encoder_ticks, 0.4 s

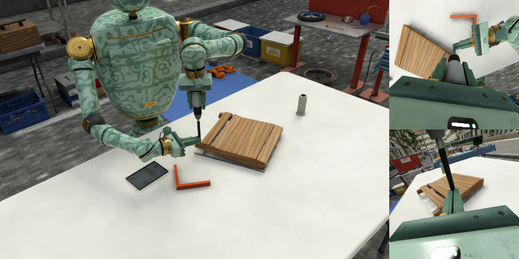R joints 44 9 -42 68 128 -67 115, 520 81 140, -1 99 -12, 100 1 0, 1. L joints 100 22 -78 86 137 -129 82, 520 89 293, 0 0 -100, -50 -87 0, 36. Torso joints 304. Base. Camera 1468 -292 893, -77 30 -57, 40 92 -6
2549,2152,1574,2825,3503,1283,3352,1,3186,2295,1165,3030,3607,576,2977,36,304,0,0,2048

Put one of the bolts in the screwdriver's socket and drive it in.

2548,2151,1576,2825,3506,1283,3350,0,3167,2295,1182,3033,3601,563,2983,26,304,0,0,2048
